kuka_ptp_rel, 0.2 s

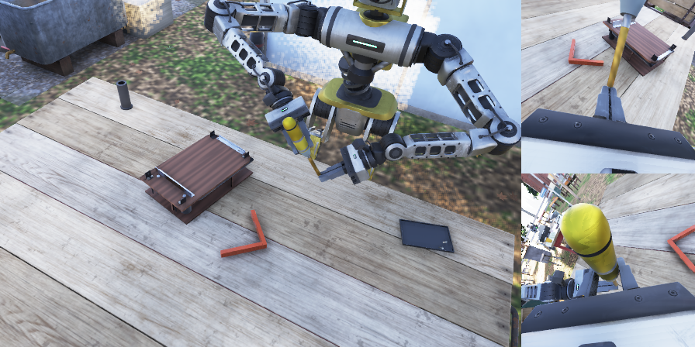R joints 102 47 -111 114 65 -18 67, 502 -31 260, 49 71 -50, 51 -70 -50, 33. L joints 60 49 -84 114 -124 26 12, 458 33 141, 42 -73 -54, -86 -50 0, 2. Torso joints 406. Base. Camera 1273 182 921, -66 -28 -70, -44 90 6

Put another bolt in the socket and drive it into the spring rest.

R: PTP_REL {A1 -0.03, A2 0.01, A3 0.03, A4 0.01, A5 -0.09, A6 -0.02, A7 0.06}
R: GRIP(23.7)
L: PTP_REL {A1 -0.67, A2 0.04, A3 0.04, A4 -0.05, A5 -0.64, A6 -0.29, A7 0.07}
L: GRIP(0.0)
